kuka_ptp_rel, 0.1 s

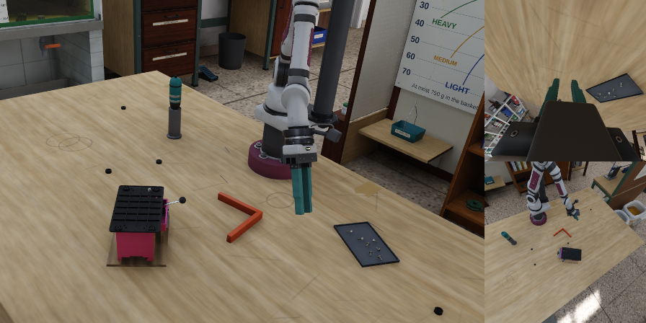R joints -44 18 137 104 12 17, 248 294 115, 22 45 -87, -95 -8 -29, 24. Camera 973 785 699, -63 -60 -49, -72 68 9

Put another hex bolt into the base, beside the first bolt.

PTP_REL {A1 -1.27, A2 0.03, A3 -0.41, A4 -6.85, A5 -0.80, A6 7.34}
